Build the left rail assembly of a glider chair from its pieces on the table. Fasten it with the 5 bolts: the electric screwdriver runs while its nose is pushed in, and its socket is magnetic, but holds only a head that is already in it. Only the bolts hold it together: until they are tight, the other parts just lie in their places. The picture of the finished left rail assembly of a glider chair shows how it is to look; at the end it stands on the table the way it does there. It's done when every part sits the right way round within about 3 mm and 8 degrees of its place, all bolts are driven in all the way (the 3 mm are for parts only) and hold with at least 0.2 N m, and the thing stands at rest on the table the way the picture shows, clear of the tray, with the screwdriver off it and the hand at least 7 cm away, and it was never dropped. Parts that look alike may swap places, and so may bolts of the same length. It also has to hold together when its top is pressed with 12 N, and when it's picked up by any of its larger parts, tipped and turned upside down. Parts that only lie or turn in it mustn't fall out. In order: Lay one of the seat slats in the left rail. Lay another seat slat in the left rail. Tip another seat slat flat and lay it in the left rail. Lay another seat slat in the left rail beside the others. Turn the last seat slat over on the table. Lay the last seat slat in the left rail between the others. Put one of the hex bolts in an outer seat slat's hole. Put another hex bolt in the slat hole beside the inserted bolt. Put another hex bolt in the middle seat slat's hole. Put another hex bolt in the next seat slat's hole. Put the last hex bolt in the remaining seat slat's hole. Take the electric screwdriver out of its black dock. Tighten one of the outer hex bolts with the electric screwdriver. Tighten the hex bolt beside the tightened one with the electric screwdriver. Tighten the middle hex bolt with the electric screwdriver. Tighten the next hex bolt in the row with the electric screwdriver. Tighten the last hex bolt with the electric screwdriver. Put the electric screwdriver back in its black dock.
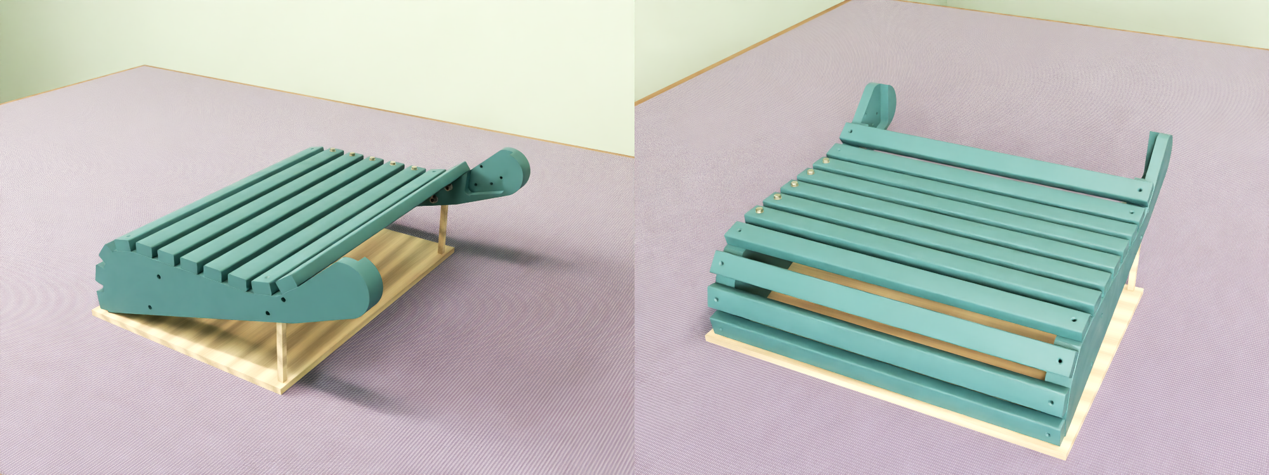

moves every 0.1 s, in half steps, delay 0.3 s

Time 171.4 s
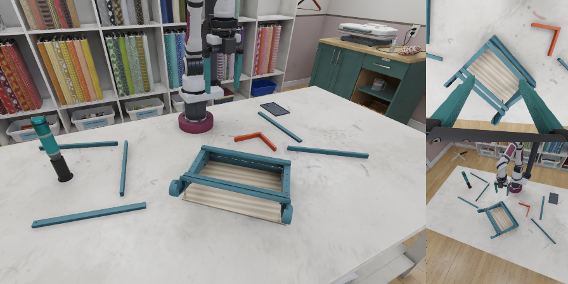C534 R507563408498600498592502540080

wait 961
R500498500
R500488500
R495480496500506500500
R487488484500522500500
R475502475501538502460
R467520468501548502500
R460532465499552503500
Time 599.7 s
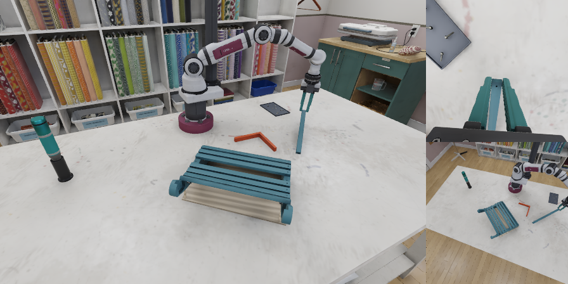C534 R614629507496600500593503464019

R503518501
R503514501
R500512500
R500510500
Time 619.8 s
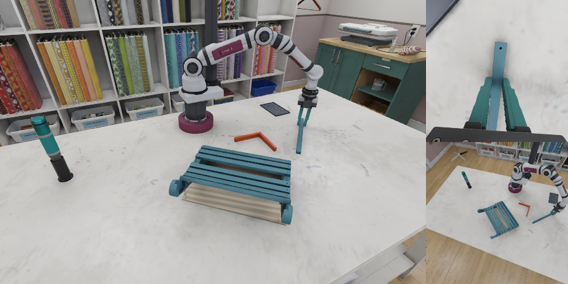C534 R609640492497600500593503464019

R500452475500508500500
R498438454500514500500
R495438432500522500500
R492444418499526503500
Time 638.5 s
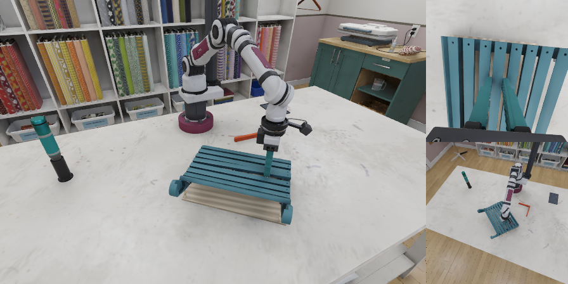C534 R541618381502600502470503405020

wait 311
R501490502
R506478506500500500491
R527474520501494502500
R551474536503486505500
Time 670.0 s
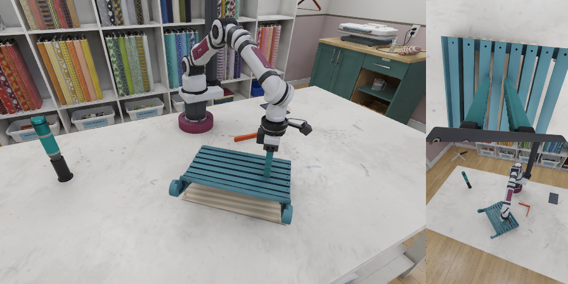C534 R541618381503600502470503405025

R567482552505482509500
R572494566507480508500
R576500573507478508500
R575502575505478509500
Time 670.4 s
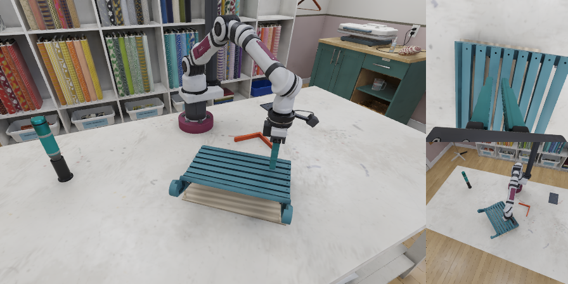C534 R547613385501600503475503403016

R572502579503478510500
R567504582503478510500
R563504587505478509500
R559506588505478509500
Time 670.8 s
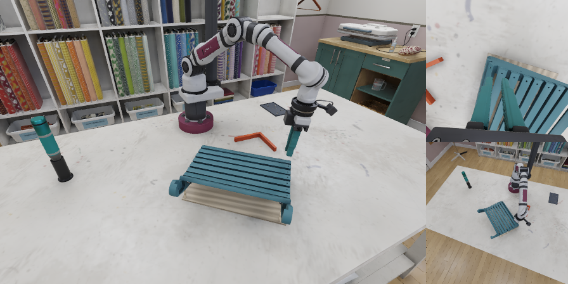C534 R563612400493600506490505401016

R555506589503478510500
R550506591500480509500
R544506594500480509500
R541506596500478509500
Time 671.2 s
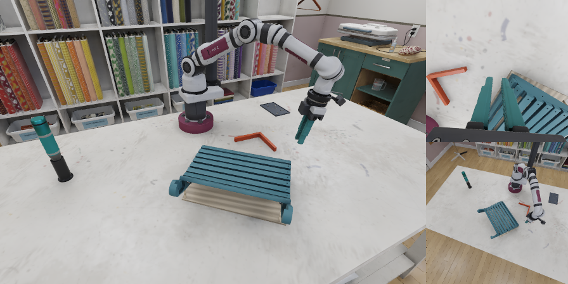C534 R576613418484599506506507400016

R536508596499478510500
R532510596499480510500
R527510599499480510500
R523512601499478510500
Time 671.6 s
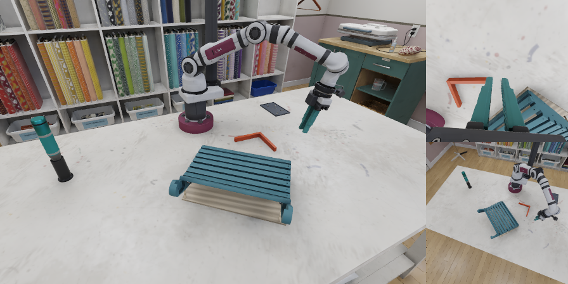C534 R586614438476597502521507403016

R519512601498478508500
R514510602498480508500
R510510602496480509500
R505514602495480507500
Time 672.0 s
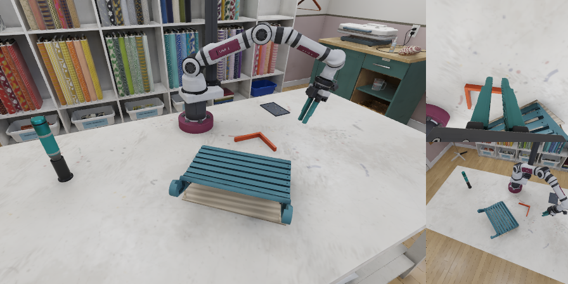C534 R592616459469595495536507407016

R500514600495480507500
R496512602495480507500
R491516601494478506500
R486518596494480506500
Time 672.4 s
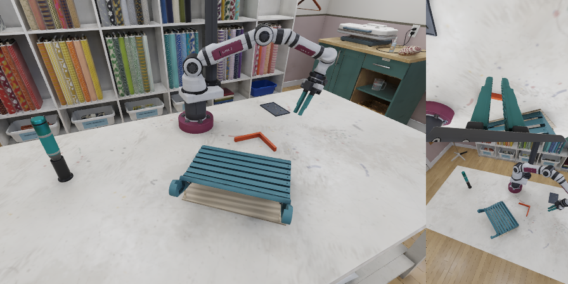C534 R594618481464592485550506414016

R481520595494480506500
R476522595494480506500
R475526584493482504500
R476528570495486503500
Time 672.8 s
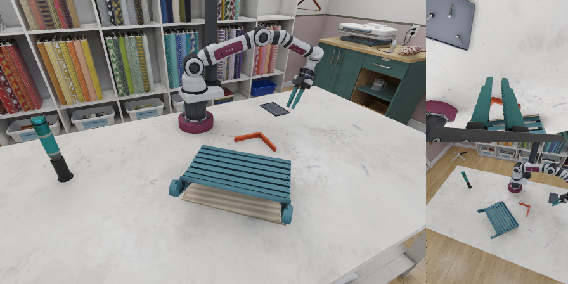C534 R593622503463589475563504422016

R484528545496492502500
R493528520
R498518505
hold
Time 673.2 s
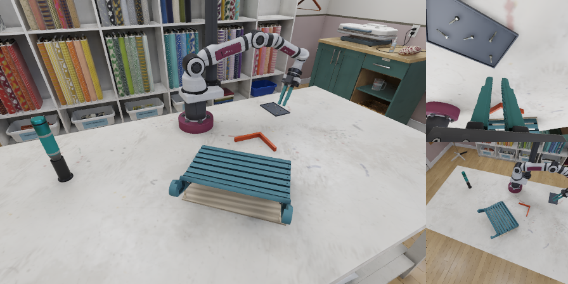C534 R588627521464586464573502431016

hold
hold
hold
hold
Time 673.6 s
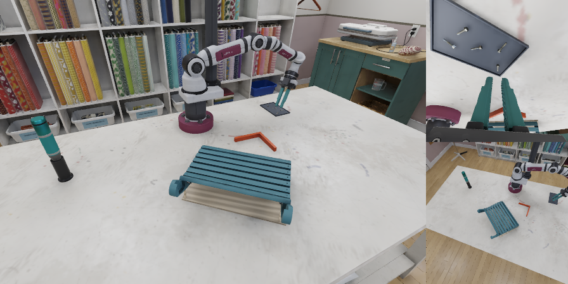C534 R587631524464586464573502432016

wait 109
R500502500
R500510500500496500500
R501520502500494500500
R500528500500494500500
R501534497500492500500
R499530498
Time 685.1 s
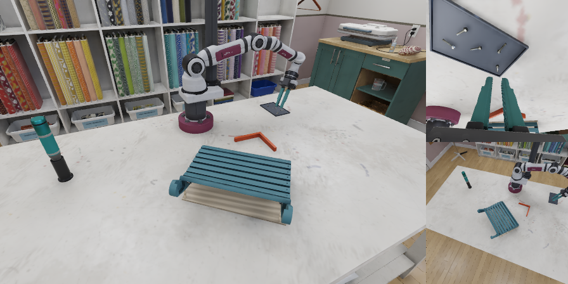C534 R587631524465586463574502433016

R497524499
R497514499
hold
hold
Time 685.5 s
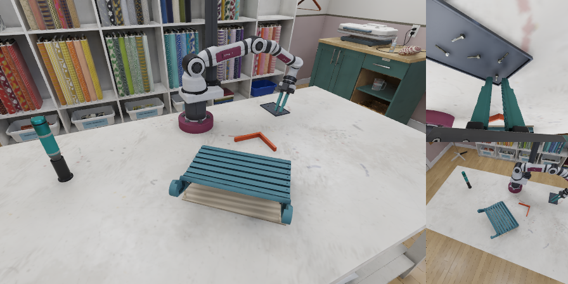C534 R587638523466586462577502437016

hold
hold
hold
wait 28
R500502500500500500485
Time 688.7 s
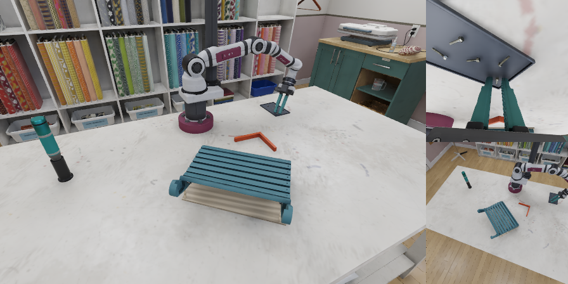C534 R586639523466586462577502437016

hold
hold
hold
hold
hold
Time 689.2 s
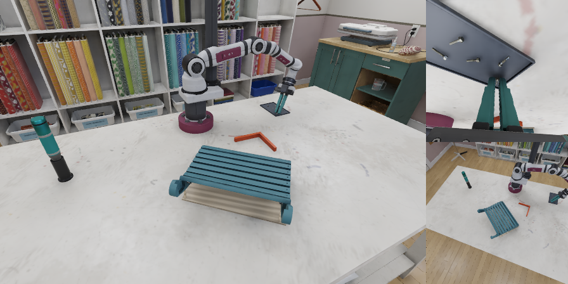C534 R586639523467586461577502437006

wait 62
R500500500
R500490500
R500480496503500501500
R501474477514504504500
R501474456525510509500
R504484436537518510500
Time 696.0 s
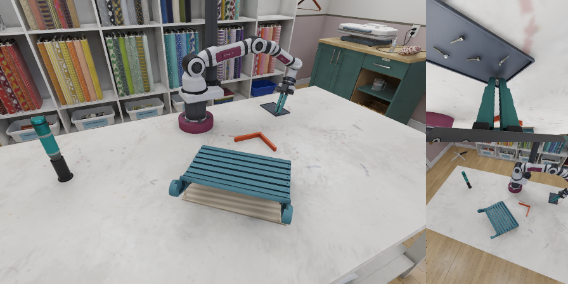C534 R586638523467586462577502437006

R508498423545520507500
R512502418548522501500
R515498419547524495500
R518492415543526488500
